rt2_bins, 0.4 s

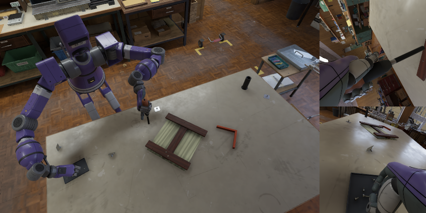R 486 -375 20, -20 11 -97, 50 86 0, 0, tips 18 36 105, 19 58 107, 7 43 73, -10 40 65. L 624 151 311, 86 40 -33, -39 92 10, 0, tips 65 -96 78, 21 -30 74, 5 -26 66, -11 -25 62. Base. Camera 1135 -140 1119, -52 33 -79, 59 80 -5

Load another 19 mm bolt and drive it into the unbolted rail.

0 123 129 115 128 128 126 254 128 125 131 127 131 131 128 128 129 128 128 130 128 128 128 128 128 128 255 128 128 128 128 128 128 128 128 128 128 128 128 128 128 128
